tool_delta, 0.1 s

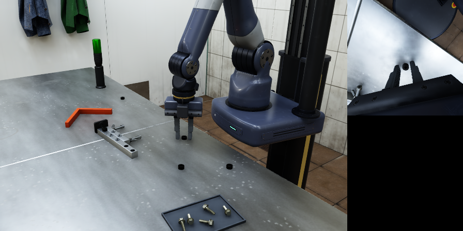R 31 445 892, 1 100 0, 99 -1 -13, 27. Base. Camera 1218, 0 39 92, 100 0 0

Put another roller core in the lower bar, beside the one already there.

R499500499500500500473
